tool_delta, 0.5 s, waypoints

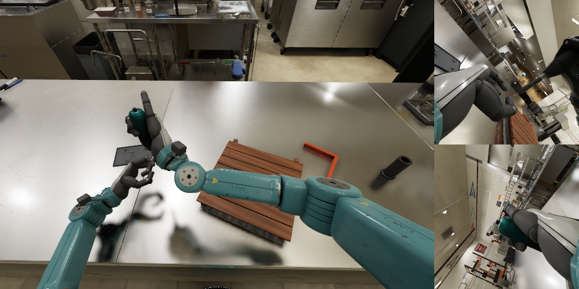R -230 273 328, -92 -38 2, 0 5 100, 0, tips 66 97 78, 20 30 83, 5 25 68. L -189 473 324, 98 -18 10, 11 0 -99, 8, tips 18 -30 106, 18 -63 107, 7 -43 74. Base. Head 0 48. Camera 591, 0 74 67, 100 0 0

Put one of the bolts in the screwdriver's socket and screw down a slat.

R520557417506501503500t499499502i501501489m501504492 L530449572511473499501t500501500i500500500m500500499 B500500500
